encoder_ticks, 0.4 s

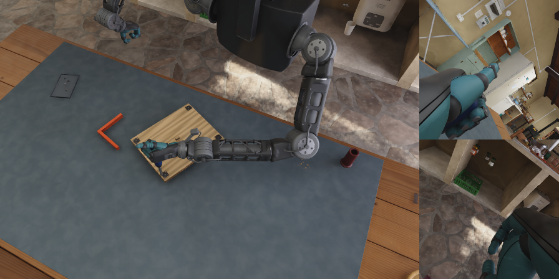R joints 16 123 -60 118 -75 79 -2, 151 -589 127, 0 0 -100, -100 -3 0, 3, tips 18 34 106, 19 60 108, 6 44 74, -10 40 66. L joints 39 23 -59 90 47 -1 86, 583 -113 226, 0 -100 3, -100 0 -5, 0, tips 65 -96 79, 22 -34 69, 5 -34 70, -11 -31 68. Torso joints 311. Base. Camera 940 441 1172, -44 -32 -84, -58 81 0
2231,3446,1364,3393,1191,2949,2026,3,18,34,106,19,60,108,6,44,74,-10,40,66,2495,2305,1376,3076,2582,2036,3030,0,65,-96,79,22,-34,69,5,-34,70,-11,-31,68,311,0,0,2048

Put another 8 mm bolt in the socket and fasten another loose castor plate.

2232,3447,1363,3394,1191,2948,2025,3,18,34,107,19,60,108,6,43,73,-10,40,66,2495,2308,1364,3068,2586,2054,3033,0,64,-96,79,22,-35,64,5,-38,65,-11,-33,63,311,0,0,2048
